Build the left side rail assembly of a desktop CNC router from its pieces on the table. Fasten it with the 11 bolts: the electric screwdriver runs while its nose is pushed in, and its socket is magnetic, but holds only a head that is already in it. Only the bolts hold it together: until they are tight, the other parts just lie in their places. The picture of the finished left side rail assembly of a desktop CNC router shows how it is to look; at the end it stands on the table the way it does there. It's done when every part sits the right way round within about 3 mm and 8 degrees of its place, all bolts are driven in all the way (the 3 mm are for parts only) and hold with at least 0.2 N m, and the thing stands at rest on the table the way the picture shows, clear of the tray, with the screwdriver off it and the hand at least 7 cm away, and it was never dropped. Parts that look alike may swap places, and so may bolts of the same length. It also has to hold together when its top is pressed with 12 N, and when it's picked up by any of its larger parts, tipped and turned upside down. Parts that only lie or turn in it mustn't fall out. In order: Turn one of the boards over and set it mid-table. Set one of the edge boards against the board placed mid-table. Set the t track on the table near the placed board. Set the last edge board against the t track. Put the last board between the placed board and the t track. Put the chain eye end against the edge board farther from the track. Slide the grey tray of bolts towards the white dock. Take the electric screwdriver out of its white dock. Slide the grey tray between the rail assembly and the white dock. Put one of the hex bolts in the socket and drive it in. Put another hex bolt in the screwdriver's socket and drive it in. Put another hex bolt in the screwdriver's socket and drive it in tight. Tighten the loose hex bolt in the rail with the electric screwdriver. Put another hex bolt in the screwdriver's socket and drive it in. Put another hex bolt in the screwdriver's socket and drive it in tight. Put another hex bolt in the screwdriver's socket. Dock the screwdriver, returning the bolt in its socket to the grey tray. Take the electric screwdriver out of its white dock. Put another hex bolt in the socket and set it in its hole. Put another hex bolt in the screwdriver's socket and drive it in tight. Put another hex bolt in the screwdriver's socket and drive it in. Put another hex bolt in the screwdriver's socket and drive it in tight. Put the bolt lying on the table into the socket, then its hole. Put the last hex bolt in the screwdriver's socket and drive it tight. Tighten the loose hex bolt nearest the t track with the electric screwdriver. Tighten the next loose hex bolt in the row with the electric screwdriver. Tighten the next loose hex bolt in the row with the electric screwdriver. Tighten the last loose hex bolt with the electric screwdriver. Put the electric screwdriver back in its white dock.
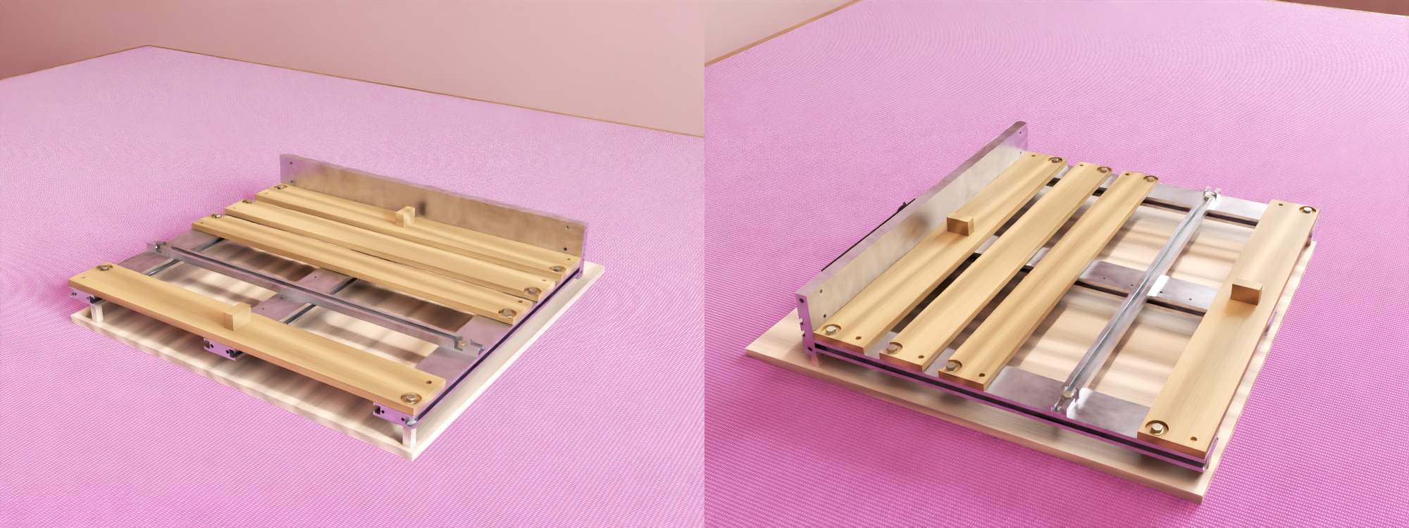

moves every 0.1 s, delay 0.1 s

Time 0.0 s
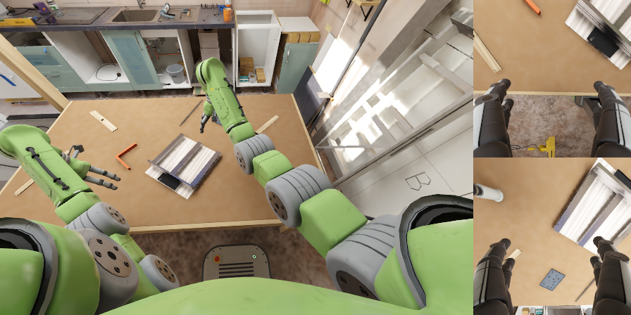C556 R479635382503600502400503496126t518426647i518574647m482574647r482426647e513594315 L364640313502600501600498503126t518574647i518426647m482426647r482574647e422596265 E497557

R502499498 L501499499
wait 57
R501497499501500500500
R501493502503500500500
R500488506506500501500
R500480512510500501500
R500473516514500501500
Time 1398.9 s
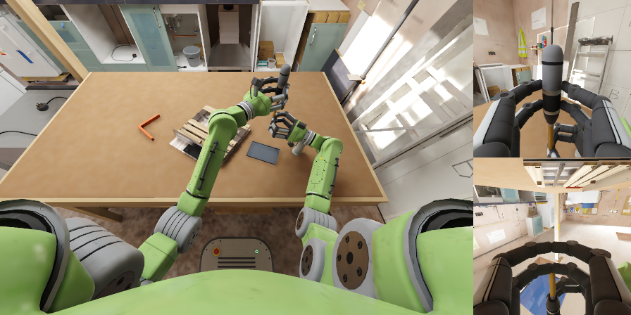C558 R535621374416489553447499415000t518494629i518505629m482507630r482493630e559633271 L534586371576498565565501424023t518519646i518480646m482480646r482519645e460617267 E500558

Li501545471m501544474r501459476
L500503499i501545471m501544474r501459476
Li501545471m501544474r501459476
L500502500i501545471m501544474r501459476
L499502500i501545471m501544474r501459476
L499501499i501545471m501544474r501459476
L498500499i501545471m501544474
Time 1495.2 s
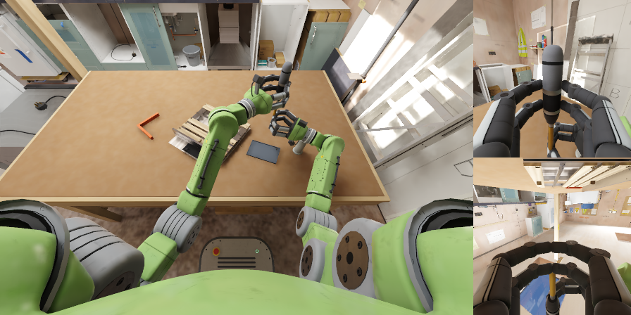C558 R535619374416490552447500415000t518494629i518504629m482506630r482494630e559633271 L535584371576499565565502424023t518519646i518480646m482480646r482519645e460616268 E500558

L499498499i501545471m501544473r501459476
Li501545471m501544473r501459476
Li501545471m501544473r501459476
Li501545471m501544473r501459476
Li501545471m501544473r501459476
Li501545471m501544473r501459476
Li501545471m501544473r501459476
Ri500491494m500490494r500510494 Li501545471m501544473r501459476
Rt500504498i500493496m500492496r500508496 Li501545471m501544473r501459476
Ri500494497m500494496r500506496 Li501545471m501544473r501459476
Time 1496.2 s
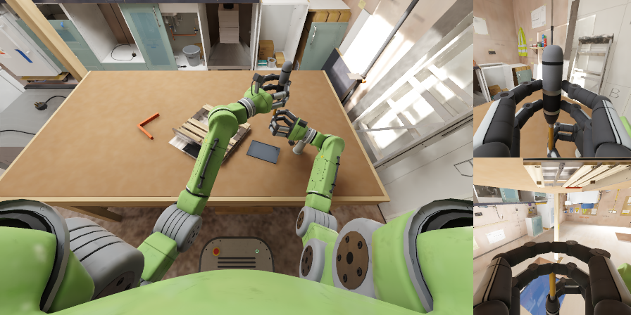C558 R535619374416490553447499415000t518494629i518504629m482506630r482494630e559633271 L535583371576500565565502424023t518519646i518480646m482480646r482519645e460615268 E500558

R500501499t500503498i500495497m500495497r500505497 Li501545471m501544473r501459476
R500504499t500503498i500496497 Li501545471m501544473r501459476
R499508499t500502499i500496498m500496498r500504498 Li501545471m501544473r501459476
R499512498i500497498 Li501545471m501544473r501459476
R499515498m500496498r500504498 Li501545471m501544473r501459476
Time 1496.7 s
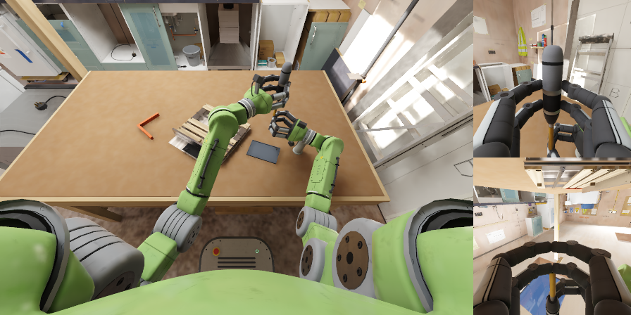C558 R535621374416490552447500415000t518493630i518505630m482506630r482494630e559633271 L535584372576500565565502424023t518519646i518480646m482480646r482519645e460616268 E500558

R500514499i500496498 Li501545471m501544473r501459476
R499509499 Li501545471m501544473r501459476
Ri500496498 Li501545471m501544473r501459476
R499499499 Li501545471m501544473r501459476
Li501545471m501544473r501459476
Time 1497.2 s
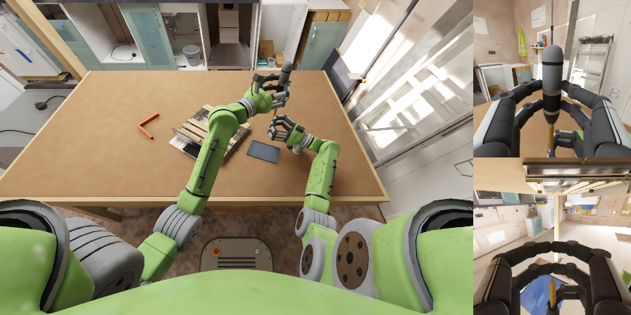C558 R535626374416490552447500415000t518493630i518505630m482506630r482494630e559634271 L535584371576500565565502424023t518519646i518480646m482480646r482520645e460615268 E500558

Li501545471m501544473r501459476
Li501545471m501544473r501459476
Li501545471m501544473r501459476
Li501545471m501544473r501459476
Li501545471m501544473r501459476
Li501545471m501544473r501459476
Li501545471m501544473r501459475
Li501545471m501544473r501459475
Li501545471m501544473r501459476
Li501545471m501544473r501459476
Li501545471m501544473r501459475
Li501545471m501544473r501459475
Li501545471m501544473r501459475
Li501545471m501544473r501459475
Li501545471m501544473r501459475
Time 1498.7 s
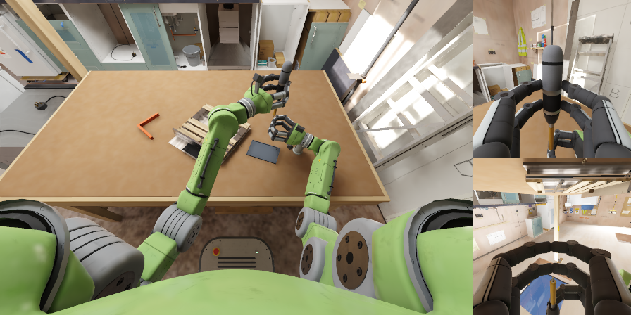C558 R535626374416490553447500415000t518493630i518505630m482506630r482494630e559634271 L535584371576499565565502424023t518519646i518480646m482480646r482520645e460615268 E500558

Li501545471m501544473r501459475
Li501545471m501544473r501459475
Li501545471m501544473r501459475
Li501545471m501544473r501459475
Li501545471m501544473r501459475
Li501545471m501544473r501459475
Li501545471m501544473r501459475
Li501545471m501544473r501459475
Li501545471m501544473r501459475
Li501545471m501544473r501459475
Li501545471m501544473r501459475
Li501545471m501544473r501459475
Li501545471m501544473r501459475
Li501545471m501544473r501459475
Li501545471m501544473r501459475
R501499498 L496501500i501545471m501544473r501459475
R503499497 L492505501i501545471m501544473r501459475
R505499494 L486511503i501545471m501544473r501459475
R508500491499500499500 L478519506i501545471m501544473r501459475
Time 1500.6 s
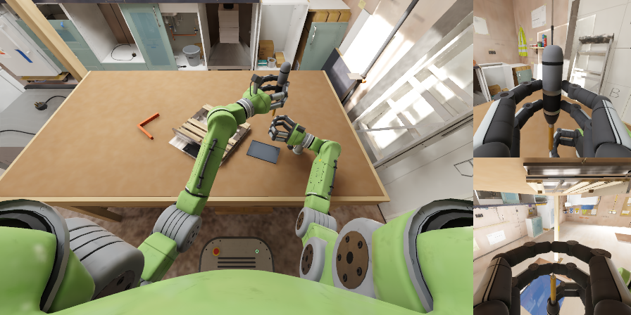C558 R536626374416490553447500415000t518493630i518505630m482506630r482494630e559634271 L533585372576500565565502424023t518519646i518480646m482480646r482520645e459616268 E500558

R505502489496500496500t500501499i500498499m500499499r500501499 L471526509500501499500i501545471m501544473r501459475
R495504487493499492500t500494501i500506500m500506500r500494500 L466530512i501545471m501544473r501459475
R481504487489499488500t500486501i500516501m500515501r500485501 L464533512501501500500i501545471m501544473r501459475
R466503488486500483500t500483502i500519501m500519502r500481502 L464535510501501500500i501545471m501544473r501459475
R459504488484500481500m500514501r500486501 L465535509i501545471m501544473r501459475
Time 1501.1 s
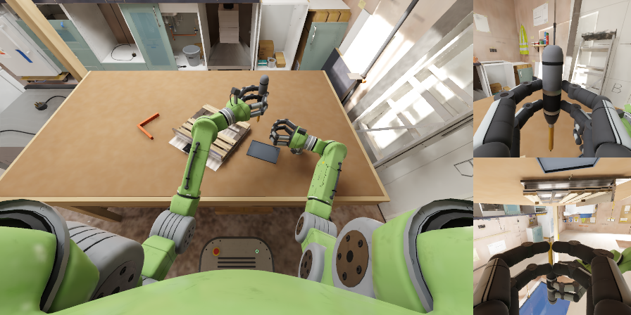C558 R535629368415505552447496415007t518487631i518511630m482511630r482489630e557634266 L518600378577499564564502423023t518519646i518480646m482480646r482520645e454622266 E500558

R461508488483500480500 L466534510500501499500i501545471m501544473r501459475
R469514488483501480500t500498500 L470531511i501545471m501544473r501459475
R478521489483502480500t500500499 L478526509i501545471m501543473r501459475
R490526492483502480500 L488519504i501545471m501544473r501459475
R505528496483502479500t500500499 L495512500i501545471m501544473r501459475
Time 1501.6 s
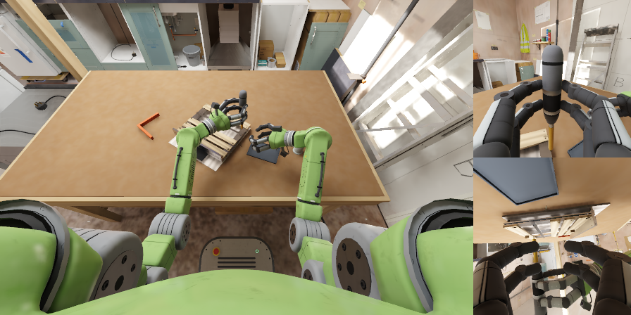C558 R517637363426550545443490419034t518475632i518525631m482525631r482475631e552632264 L502617383578498563563502422023t518519646i518480646m482480646r482519645e451628268 E500558

R518525501483503479500 L499505498i501545471m501544473r501459475
R528518506484503479500 Li501545471m501544473r501459475
R534511509485503479500 L501499499i501545471m501544473r501459475
R536508510485504479500 Li501545471m501544473r501459475
R534507509487504480500 Li501545471m501544473r501459475
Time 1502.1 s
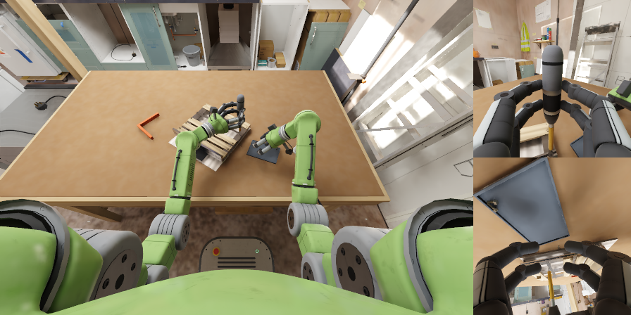C558 R528650364454585528434489425034t518475631i518525631m482525631r482475631e551625276 L501621384578498563563501422023t518519646i518480646m482480646r482520645e450629267 E500558

R529507507490503484500 Li501545471m501544473r501459475
R521508503493502489500 Li501545471m501544473r501459475
R511508501496501494500 Li501545471m501544473r501459475
R504505500499501497500 Li501545471m501544473r501459475
Li501545471m501543473r501459475
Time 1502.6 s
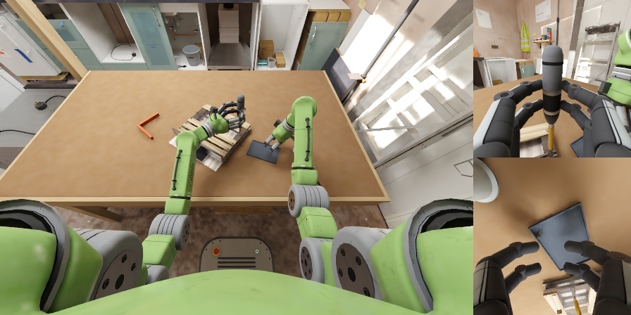C558 R542656367478597513428493431034t518475631i518525631m482525631r482475631e551618286 L501621383578498563563501422023t518519646i518480646m482480646r482520645e451629267 E500558

Li501545471m501543473r501459475
Li501545471m501544473r501459475
Li501545471m501544473r501459475
Li501545471m501543473r501459475
Lt499470484i501545471m501543473r501459475
Li501545471m501543473r501459475
Li501544471m501544473r501459475
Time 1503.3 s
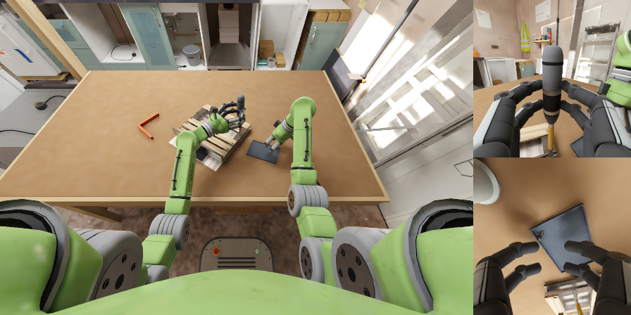C558 R542656367479597514428494431034t518475631i518525631m482525631r482475631e551619286 L501621383578498563563501422023t518519646i518480646m482480646r482519645e451629267 E500558

Li501544471m501544473r501459475
Li501544471m501544473r501459475
Li501544471m501544473r501459475
Li501544471m501544473r501459475
Li501544471m501544473r501459475
Lt501469484i501544471m501544473r501459475
Li501544472m501544473r501459475
Li501544472m501544473r501459475
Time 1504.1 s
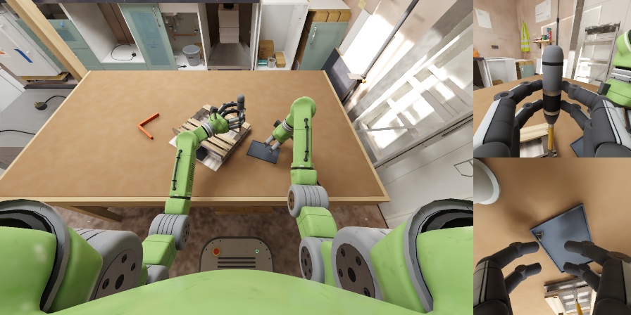C558 R543656367479597514428494431034t518475631i518525631m482525631r482475631e551619286 L501621383578498563563501422023t518519646i518480646m482480646r482519645e451629267 E500558

Li501544471m501543473r501459475
Li501544471m501543473r501459475
Li501544471m501543473r501459475
Li501544472m501543473r501459475
Li501544472m501543473r501459475
Li501544472m501543473r501459475
Li501544471m501543473r501459475
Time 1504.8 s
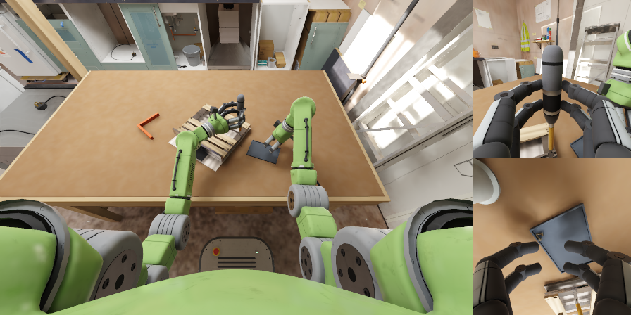C558 R543656367479597514428494431034t518475631i518525631m482525631r482475631e551619286 L501621383578498563563501422023t518519646i518480646m482480646r482519645e451629267 E500558

Li501544471m501543473r501459475
Li501544472m501543473r501459475
Li501544472m501543473r501459475
Li501544472m501543473r501459475
Li501544472m501543473r501459475
Li501544472m501543473r501459475
Li501544472m501543473r501459475
Li501544472m501543473r501459475
Li501544472m501543473r501459475
Li501544472m501543473r501459475
Li501544472m501543473r501459475
Li501544472m501543473r501459475
Li501544472m501543473r501459475
Li501544472m501543473r501459475
Li501544472m501543473r501459475
Li501544472m501543473r501459475
Li501544472m501543473r501459475
Li501544472m501543473r501459475
Li501544472m501543473r501459475
Li501544472m501543473r501459475
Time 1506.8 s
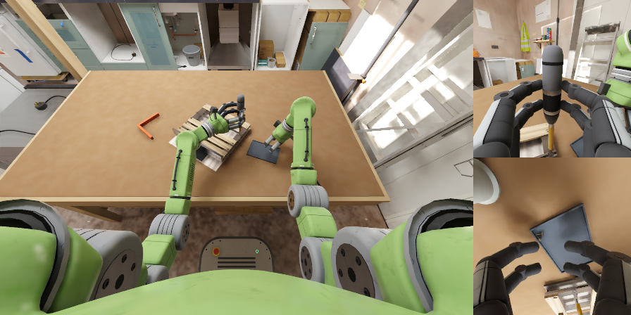C558 R543656367479597514428494431034t518475631i518525631m482525631r482475631e551619286 L501621383578498563563501422023t518519646i518480646m482480646r482519645e451629267 E500558

Li501544472m501543473r501459475
Li501544472m501543473r501459475
Li501544472m501543473r501459475
Li501544472m501543473r501459475
Li501544472m501543473r501459475
Li501544472m501543473r501459475
Li501544472m501543473r501459475
Li501544472m501543474r501459475
Li501544472m501543474r501459475
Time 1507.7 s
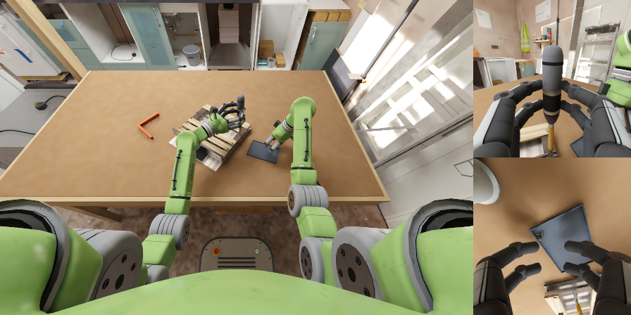C558 R543656367479597514428494431034t518475631i518525631m482525631r482475631e551619286 L501621383578498563563501422023t518519646i518480646m482480646r482519645e451629267 E500558

Li501544472m501543473r501459475
Li501544472m501543473r501459475
Li501544472m501543474r501459475
Li501544472m501543474r501459475
Li501544472m501543474r501459475
Li501544472m501543473r501459475
Li501544472m501543473r501459475
Li501544472m501543474r501459475
Li501544472m501543474r501459475
Li501544472m501543474r501459475
Li501544472m501543474r501459475
Li501544472m501543474r501459475
Li501544472m501543474r501459475
Li501544472m501543474r501459475
Li501544472m501543474r501459475
Li501544472m501543474r501459475
Li501544472m501543474r501459475
Li501544472m501543474r501459475
Li501544472m501543474r501459475
Li501544472m501543474r501459475
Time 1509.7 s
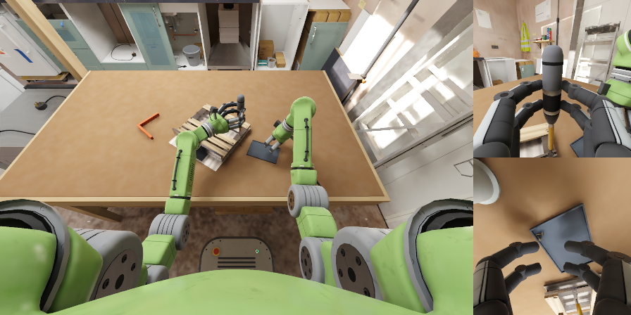C558 R543656367479597514428494431034t518475631i518525631m482525631r482475631e551619286 L501621383578498563563501422023t518519646i518480646m482480646r482519645e451629267 E500558

Li501544472m501543474r501459475
Li501544472m501543474r501459475
Li501544472m501543474r501459475
Li501544472m501543474r501459475
Li501544472m501543474r501459475
Li501544473m501543474r501459475
Li501544473m501543474r501459475
Li501544472m501543474r501459475
Li501544472m501543474r501459475
Li501544473m501543474r501459475
Li501544473m501543474r501459475
Li501544473m501543474r501459475
Li501544473m501543474r501459475
Li501544473m501543474r501459475
Li501544473m501543474r501459475
Li501544473m501543474r501459475
Li501544473m501543474r501459475
Li501544473m501543474r501459475
Li501544473m501543474r501459475
Li501544473m501543474r501459475
Li501544473m501543474r501458475
Li501544473m501543474r501458475
Li501544473m501543474r501459475
Li501544473m501543474r501459475
Li501544473m501543474r501459475
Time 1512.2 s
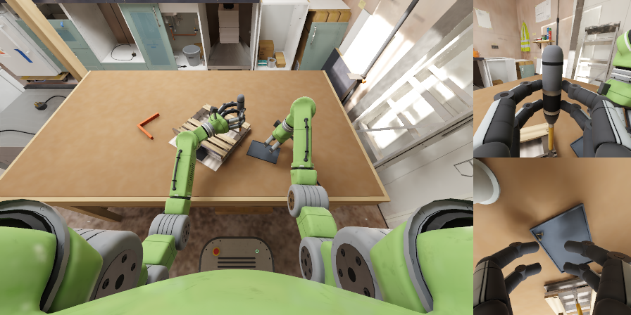C558 R543656367479597514428494431034t518475631i518525631m482525631r482475631e551619286 L501621383578498563563501422023t518519646i518480646m482480646r482519645e451629267 E500558

Li501544473m501543474r501458475
Li501544473m501543474r501458475
Li501544473m501543474r501458475
Li501544473m501543474r501459475
Li501544473m501543474r501459475
Li501544473m501543474r501458475
Li501544473m501543474r501458475
Li501544473m501543474r501458475
Li501544473m501543474r501458475
Li501544473m501543474r501458475
Li501544473m501543474r501458475
Li501544473m501543474r501458475
Li501544473m501543474r501458475
Li501544473m501543474r501458475
Li501544473m501543474r501458475
Li501544473m501543474r501458475
Li501544473m501543474r501458475
Li501544473m501543474r501458475
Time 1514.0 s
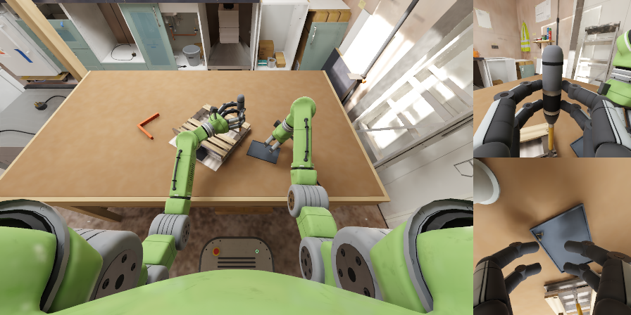C558 R543656367479597514428494431034t518475631i518525631m482525631r482475631e551619286 L501621383578498563563501422023t518519646i518480646m482480646r482519645e451629267 E500558

Li501544473m501543474r501458475
Li501544473m501543474r501458475
Li501544473m501543474r501458475
Li501544473m501543474r501458475
Li501544473m501543474r501458475
Li501544473m501543474r501458475
Li501544473m501543474r501458475
Li501544473m501543474r501458475
Li501544473m501543474r501458475
Li501544473m501543474r501458475
Li501544473m501543474r501458475
Li501544473m501543474r501458475
Li501544473m501543474r501458475
Li501544473m501543474r501458475
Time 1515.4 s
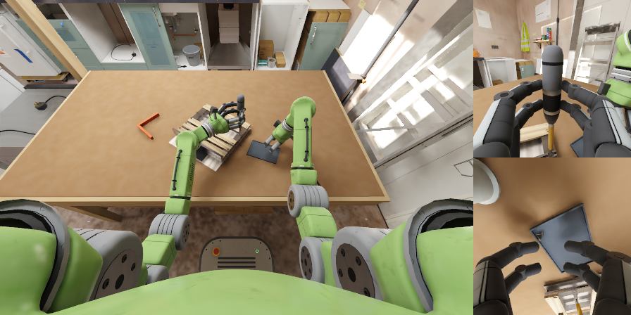C558 R542656367479597514428494431034t518475631i518525631m482525631r482475631e551619286 L501621383578498563563501422023t518519646i518480646m482480646r482519645e451629267 E500558

Li501544473m501543474r501458475
Li501544473m501543474r501458475
Li501544473m501543474r501458475
Li501544473m501543474r501458475
Li501544473m501543474r501458475
Li501544473m501543474r501458475
Li501544473m501543474r501458475
Li501544473m501543474r501458475
Li501544473m501543474r501458475
Li501544473m501543474r501458475
Li501544473m501543474r501458475
Li501544473m501543474r501458475
Li501544473m502543474r501458475
Li501544473m502543474r501458475
Li501544473m502543474r502458475
Li501544473m502543474r502458475
Li501544473m502543474r502458475
Li501544473m502543474r502458475
Li501544473m502543474r502458475
Li501544473m502543474r502458475
Li501544473m502543474r502458475
Li501544473m502543474r502458475
Li502544473m502543474r502458475
Li502544473m502543474r502458475
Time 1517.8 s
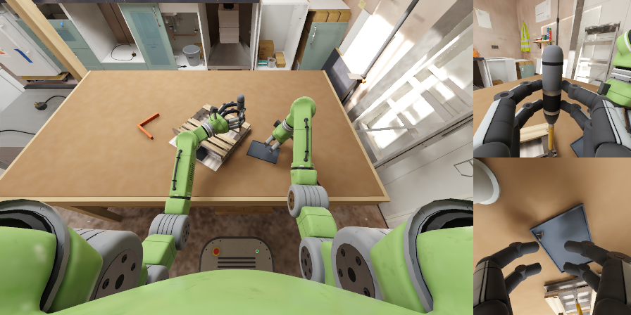C558 R543656367479597514428494431034t518475631i518525631m482525631r482475631e551619286 L501621383578498563563501422023t518519646i518480646m482480646r482519645e451629267 E500558

Li502544473m502543474r502458475
Li502544473m502543474r502458475
Li502544473m502543474r502458475
Li502544473m502543474r502458475
Li502544473m502543474r502458475
Li502544473m502543474r502458475
Lt499469483i502544473m502543474r502458474
Li502544473m502543474r502458474
Li502544473m502543474r502458475
Li502544473m502543474r502459475
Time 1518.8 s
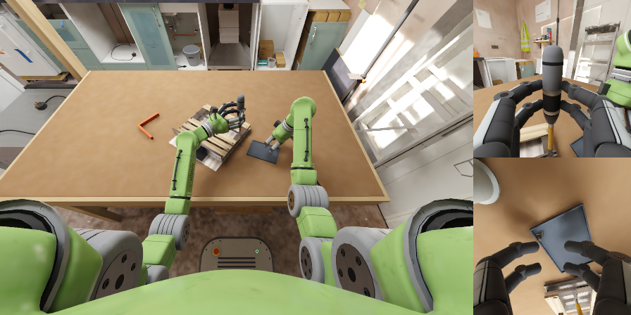C558 R543656367479597514428494431034t518475631i518525631m482525631r482475631e551619286 L501621383578498563563501422023t518519646i518480646m482480646r482519645e451629267 E500558

Li501544474m501544474r501459475
Li501544474m501543474r501459475
Li501544473m501543474r501459475
Li501544473m501544474r501459475
Li501544473m501544474r501459475
Li501544473m501544474r501459475
Li501544473m501544474r501459475
Li501544473m501544474r501459475
Lt501469484i501544473m501544474r501459475
Li501544473m501544474r501459475
Li501544473m501544474r501459475
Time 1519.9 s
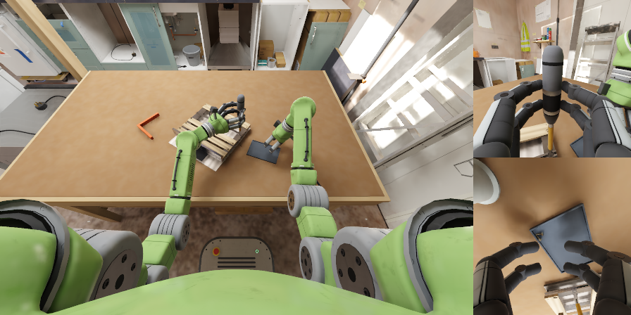C558 R543656367479597514428494431034t518475631i518525631m482525631r482475631e551619286 L501621383578498563563501422023t518519646i518480646m482480646r482519645e451629267 E500558

Li501544473m501544474r501458475
Li501544473m501544474r501458475
Li501544473m501544474r501458475
Li501544473m501544474r501458475
Li501544473m501544474r501458475
Li501544473m501544474r501458475
Li501544473m501544474r501458475
Li501544473m501544474r501458475
Li501544473m501544474r501458475
Li501544473m501544474r501458475
Li501544473m501544474r501458475
Li501544473m501544474r501458475
Li501544473m501544474r501458475
Li501544473m501544474r501458475
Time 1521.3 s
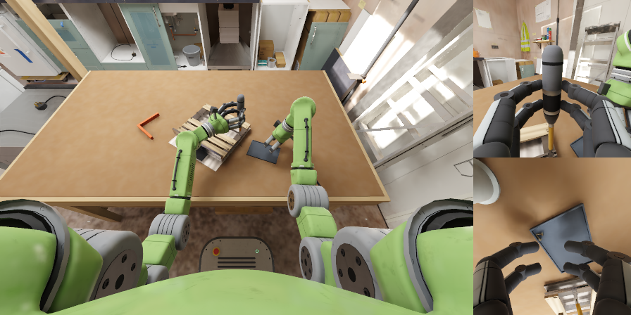C558 R543656367479597514428494431034t518475631i518525631m482525631r482475631e551619286 L501621383578498563563501422023t518519646i518480646m482480646r482519645e451629267 E500558

Li501544473m501544474r501458475
Li501544473m501544474r501458475
Li501544473m501544473r501458474
Li501544473m501544473r501458474
Li501544473m501544474r501458475
Li501544473m501544474r501458475
Li501544473m501544473r501458474
Li501544473m501544473r501458474
Li501544473m501544473r501458474
Li501544473m501544473r501458474
Li501544473m501544473r501458474
Li501544473m501544473r501458474
Li501544473m501544473r501458474
Li501544473m501544473r501458474
Li501544473m501544473r501458474
Li501544473m501544473r501458474
Li501544473m501544473r501458474
Li501544473m501544473r501458474
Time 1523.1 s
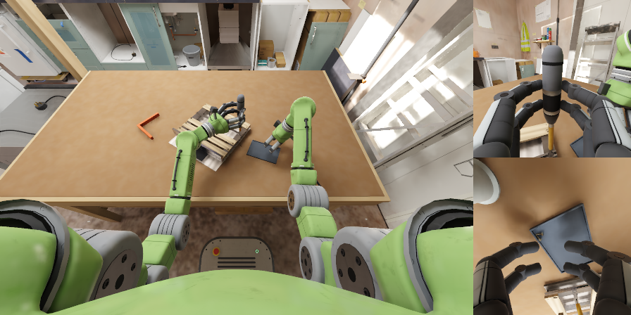C558 R543656367479597514428494431034t518475631i518525631m482525631r482475631e551619286 L501621383578498563563501422023t518519646i518480646m482480646r482519645e451629267 E500558

Li501544473m501544473r501458474
Li501544473m501544473r501458474
Li501544473m501544473r501458474
Li501544473m501544473r501458474
Li501544473m501544473r501458474
Lt500469483i501544473m501544473r501458474
Li501544473m501544473r501458474
Li501544473m501544473r501458474
Li501544473m501544473r501459474
Li501544473m501544473r501459474
Li501544473m501544473r501459474
Li501544473m501544474r501459475
Li501544473m501544473r501459475
Li501544473m501544473r501459475
Li501544473m501544473r501459475
Li501544473m501544473r501459475
Li501544473m501544473r501459475
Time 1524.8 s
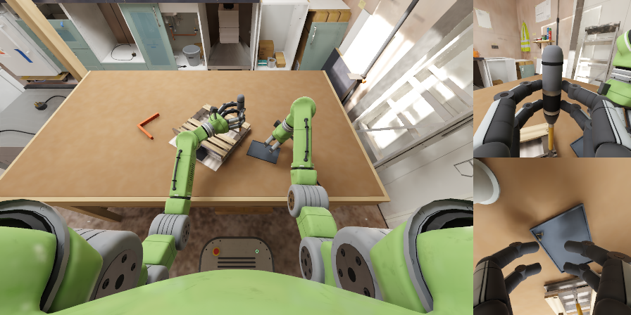C558 R543656367479597514428494431034t518475631i518525631m482525631r482475631e551619286 L501621383578498563563501422023t518519646i518480646m482480646r482519645e451629267 E500558

Li501544473m501544473r501459475
Li501544473m501544473r501459475
Li501544473m501544473r501459475
Li501544473m501544473r501459475
Li501544473m501544473r501459475
Li501544473m501544473r501459475
Li501544473m501544473r501459475
Li501544473m501544473r501459475
Li501544473m501544473r501459475
Li501544473m501544473r501459475
Li501544473m501544473r501459475
Li501544473m501544473r501459475
Li501544473m501544473r501459475
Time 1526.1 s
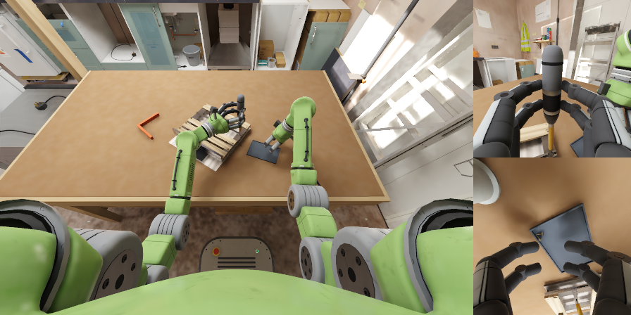C558 R543656367479597514428494431034t518475631i518525631m482525631r482475631e551619286 L501621383578498563563501422023t518519646i518480646m482480646r482519645e451629267 E500558

Li501544473m501544473r501459475
Li501544473m501544473r501459475
Li501544473m501544473r501459475
Li501544473m501544473r501459475
Li501544473m501544473r501459475
Li501544473m501544473r501459475
Li501544473m501544473r501459475
Li501544473m501544473r501459475
R500500499500499500500 Li501544473m501544473r501459475
R500504499500496500500 L499501498t500469484i501544473m501544473r501459475
R500508498500493500500 L499503497i501544473m501544473r501459475
R501510498500493500500 L500505497i501544473m501544473r501459475
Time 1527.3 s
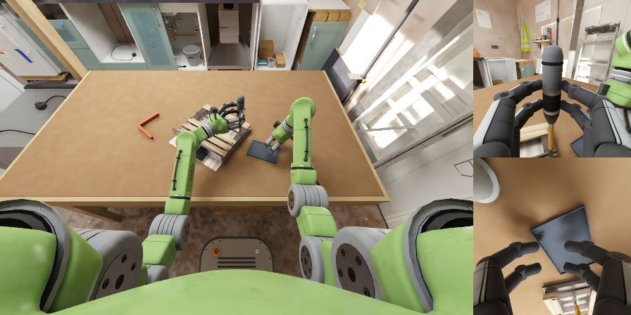C558 R542658367478597513431494428034t518475631i518525631m482525631r482475631e551619286 L501622383578498563563501422023t518519646i518480646m482480646r482519645e450629267 E500558

R501511498500494500500 L500504498i501544473m501544473r501459475
R501509498 L501503498i501544473m501544473r501459475
R500505498 L500502499i501544473m501544473r501459475
R500502498 L500502499i501544473m501544473r501459475
L500501499i501544473m501544473r501459475
